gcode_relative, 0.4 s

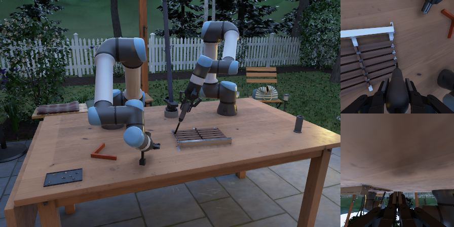R 537 -294 51, -72 42 -56, -50 -86 0, 2. L 367 -41 180, -10 -33 -94, -31 -88 35, 34. Camera 1639 -569 612, -90 31 -32, 32 95 1

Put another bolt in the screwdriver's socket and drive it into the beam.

T1 G91 G1 X-2.6 Y10.8 Z-0.9 A1.1 B1.7 C0.1 S0.0
T2 G91 G1 X0.0 Y0.1 Z0.0 A0.0 B0.0 C0.0 S24.4
